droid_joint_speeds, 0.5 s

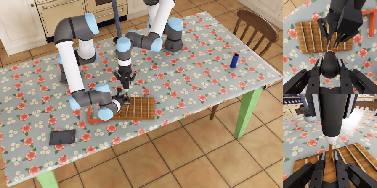R joints -5 30 100 72 55 20, 483 -181 853, -63 63 -44, 70 71 1, 20. L joints 44 28 79 109 91 14, 458 -152 954, 4 -3 -100, -50 -87 0, 35. Camera 1603 -565 2151, -62 28 -73, 42 91 -1

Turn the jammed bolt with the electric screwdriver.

[0.00, 0.00, 0.00, 0.00, 0.00, 0.00, 0.77, 0.00, 0.00, 0.00, 0.00, 0.00, 0.00, 0.70]
